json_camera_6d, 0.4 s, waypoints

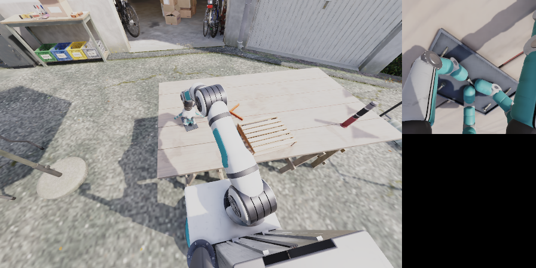R -88 -95 1061, 0 58 81, 9 81 -58, 18, tips 0 -17 132, 113 -37 129, 10 14 132, -10 14 132, -113 -36 129. Base. Head -11 55. Camera 1573, 0 -58 -82
{"arm": {"position": [-0.088, -0.095, 1.061], "rotation": [0.996, -0.071, 0.048, 0.086, 0.812, -0.578], "gripper": 0.018, "thumb": [0.000, -0.017, 0.132], "index": [0.113, -0.037, 0.129], "middle": [0.010, 0.014, 0.132], "ring": [-0.010, 0.014, 0.132], "little": [-0.113, -0.036, 0.129]}, "base": [0.000, 0.000, 0.000], "head": [-0.185, 0.954]}

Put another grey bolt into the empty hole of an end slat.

{"arm": {"position": [-0.088, -0.094, 1.062], "rotation": [0.997, -0.061, 0.042, 0.074, 0.812, -0.579], "gripper": 0.010, "thumb": [0.000, -0.012, 0.132], "index": [0.113, -0.036, 0.129], "middle": [0.008, 0.011, 0.133], "ring": [-0.008, 0.011, 0.133], "little": [-0.113, -0.036, 0.129]}, "base": [0.000, 0.000, 0.000], "head": [-0.186, 0.954]}
